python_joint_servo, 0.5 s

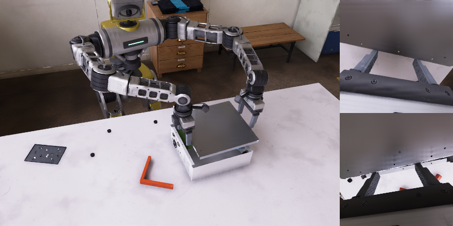R joints 95 5 -105 65 -77 76 -22, 510 20 880, -1 7 -100, 99 -17 -2, 84. L joints 93 40 -100 62 -81 84 -78, 558 300 886, -3 -6 -100, -99 16 2, 84. Torso joints 363. Base. Camera 1214 -439 1710, -66 37 -65, 48 87 0
right.servo_j([1.664, 0.079, -1.833, 1.135, -1.340, 1.321, -0.388])
right.gripper.move(0.084)
left.servo_j([1.616, 0.702, -1.742, 1.087, -1.407, 1.467, -1.363])
left.gripper.move(0.084)
torso.move(0.363)
base.move(0.000, 0.000, 0.000)

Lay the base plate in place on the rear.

right.servo_j([1.645, 0.153, -1.821, 1.164, -1.332, 1.291, -0.424])
left.servo_j([1.592, 0.593, -1.727, 1.013, -1.379, 1.470, -1.348])
